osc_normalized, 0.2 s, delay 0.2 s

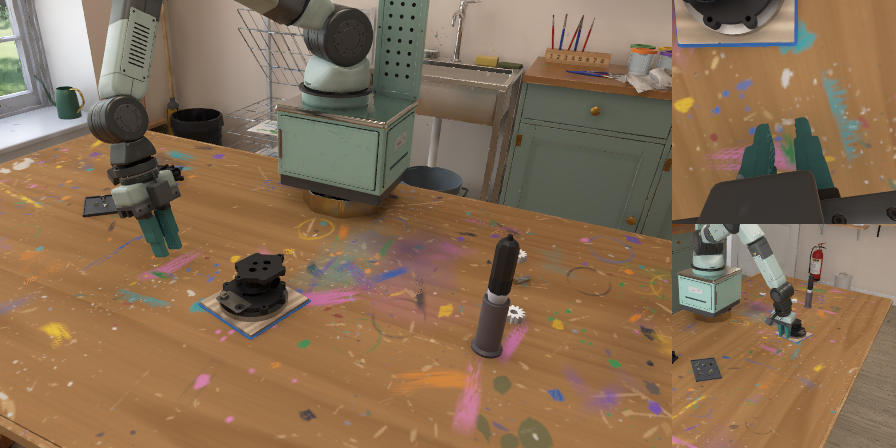R 465 -127 75, 1 31 -95, 100 -8 -2, 21. Camera 1057 463 545, -80 -37 -47, -43 90 3

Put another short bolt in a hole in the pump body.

[-0.094, -0.262, -0.015, -0.016, 0.003, -0.112, 0.56]
